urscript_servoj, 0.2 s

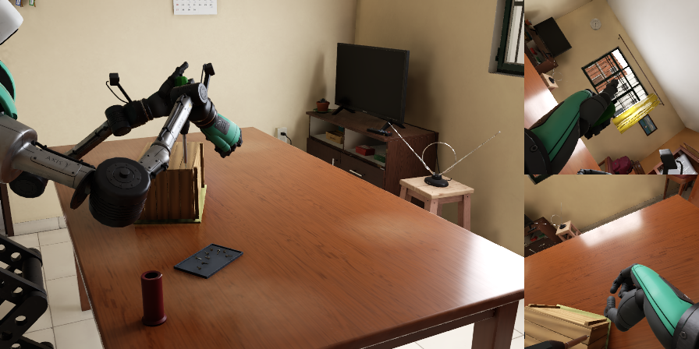R joints 68 29 -52 97 51 -71 101, 604 12 244, 7 78 -62, 86 -37 -36, 0, tips 17 37 107, 19 58 108, 6 43 74, -10 40 66, -21 39 59. L joints 24 21 -26 124 -37 -33 145, 570 74 385, 65 -71 27, -69 -70 -17, 0, tips 67 -95 78, 21 -40 85, 5 -30 74, -11 -31 73, -29 -44 76. Torso joints 232. Base. Camera 156 -1243 582, 39 87 -30, 91 -41 0
servoj([1.1868, 0.5009, -0.8995, 1.6944, 0.8843, -1.2416, 1.7651]) # right
rq_move(255) # right
set_thumb([0.017, 0.037, 0.107]) # right
set_index([0.019, 0.058, 0.108]) # right
set_middle([0.006, 0.043, 0.074]) # right
set_ring([-0.010, 0.040, 0.066]) # right
set_little([-0.021, 0.039, 0.059]) # right
servoj([0.4224, 0.3584, -0.4570, 2.1563, -0.6447, -0.5843, 2.5271]) # left
rq_move(255) # left
set_thumb([0.067, -0.095, 0.078]) # left
set_index([0.021, -0.040, 0.085]) # left
set_middle([0.005, -0.030, 0.074]) # left
set_ring([-0.011, -0.031, 0.073]) # left
set_little([-0.029, -0.044, 0.076]) # left
set_torso([0.232])
set_base([0.000, 0.000, 0.0000])

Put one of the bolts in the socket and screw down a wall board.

servoj([1.1863, 0.5017, -0.8994, 1.6965, 0.8838, -1.2419, 1.7660]) # right
servoj([0.4201, 0.3665, -0.4575, 2.1637, -0.6366, -0.5897, 2.5215]) # left
set_thumb([0.064, -0.096, 0.080]) # left
set_index([0.021, -0.039, 0.082]) # left
set_middle([0.005, -0.032, 0.069]) # left
set_ring([-0.011, -0.032, 0.070]) # left
set_little([-0.029, -0.043, 0.075]) # left
